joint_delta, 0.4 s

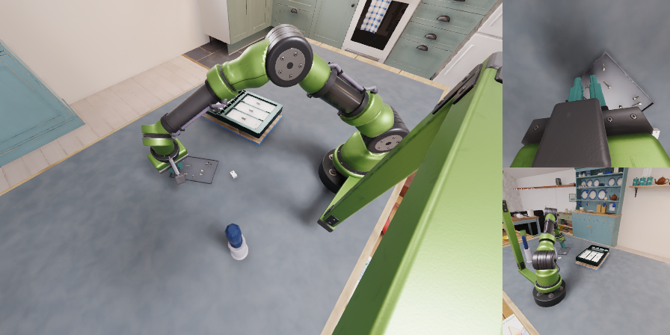R joints -41 52 7 73 -42 55 54, 441 371 25, 31 -3 -95, -10 -100 0, 16. Camera 27 448 533, 36 -41 -84, -75 -67 0

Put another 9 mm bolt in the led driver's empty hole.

R498505499501500494506494
